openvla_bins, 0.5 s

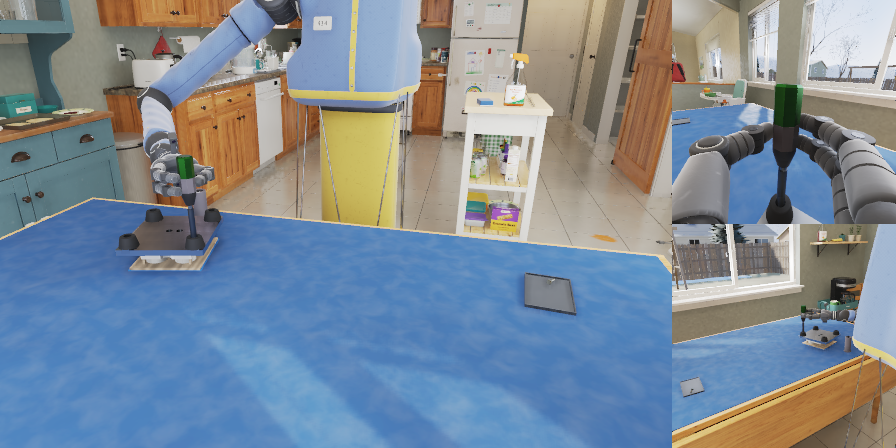R -328 -92 1047, 48 32 -81, -88 18 -45, 25, tips 0 -23 175, 15 25 179, -15 25 178. Base. Camera 522, 0 -93 -38

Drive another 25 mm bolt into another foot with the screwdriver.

128 128 128 128 128 128 18 128 129 127 128 129 129 128 129 129 128 128 128
